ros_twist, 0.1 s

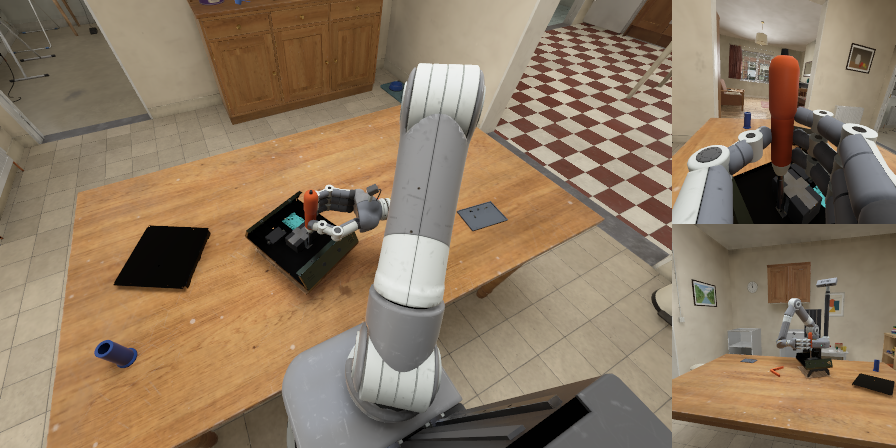R 446 -20 224, 25 97 8, 97 -25 7, 23, tips 0 -26 175, 30 20 177, 0 20 178, -30 20 178. Base. Camera 8 125 775, 56 -26 -79, -42 -91 0

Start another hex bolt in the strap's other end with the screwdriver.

twist: {linear: {x: 0.000, y: 0.000, z: 0.000}, angular: {x: 0.00, y: 0.00, z: 0.00}}
gripper: {position: 0.008}
thumb: {thumb_x: 0.000, thumb_y: 0.000, thumb_z: 0.000}
index: {index_x: 0.000, index_y: 0.000, index_z: 0.000}
middle: {middle_x: 0.000, middle_y: 0.000, middle_z: 0.000}
ring: {ring_x: 0.000, ring_y: 0.000, ring_z: 0.000}
cmd_vel: {linear: {x: 0.000, y: 0.000}, angular: {z: 0.00}}
